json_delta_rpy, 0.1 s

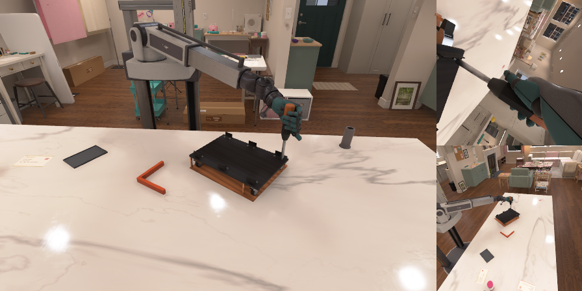R 707 655 206, 94 -22 -27, 20 98 -9, 0, tips 65 96 79, 21 43 86, 5 35 80, -11 32 75, -28 39 72. Base. Camera 1412 492 573, -85 -8 -52, -9 100 -1

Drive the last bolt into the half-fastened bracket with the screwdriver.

{"arm": {"position": {"x": -0.2, "y": -2.2, "z": -0.2}}}
